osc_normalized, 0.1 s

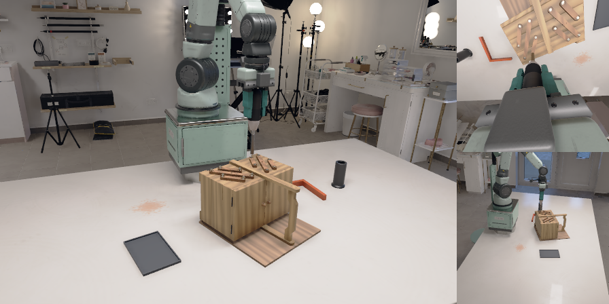R 303 46 311, 0 0 -100, 13 -99 0, 35. Camera 1160 -374 549, -87 35 -35, 37 93 2

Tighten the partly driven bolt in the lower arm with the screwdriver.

[0.091, -0.018, 0.000, 0.000, 0.000, 0.000, 1.00]
